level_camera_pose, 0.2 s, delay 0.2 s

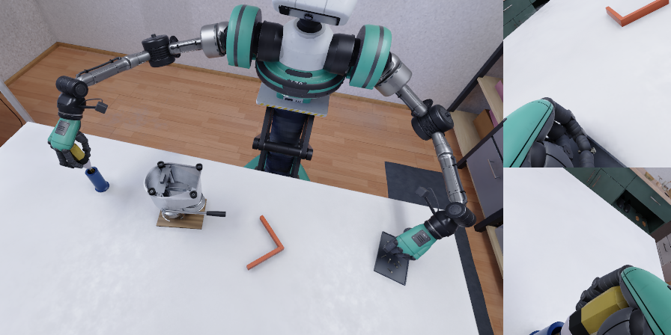R -494 689 529, 1 100 -2, -34 -1 -94, 27, tips 16 24 124, 24 66 125, 6 65 125, -10 43 56, -22 42 51. L 486 822 325, -12 98 17, 81 0 58, 0, tips 18 -40 105, 19 -53 107, 7 -44 64, -10 -42 57, -22 -42 52. Base. Camera 851, 4 80 60, 100 -5 0
R376672382501600498466499406027t500500500i500500500m500500500r500500500l500500500 L621705331488598517581500558000t500500500i500500500m500500500r500500500l500500500 B500500500

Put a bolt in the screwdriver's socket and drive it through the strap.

R376653380501600498466499406012t503528491i497484494m500486494 L603700334466589532577506563000t501495498i501505498m500499499r500499499l500500499
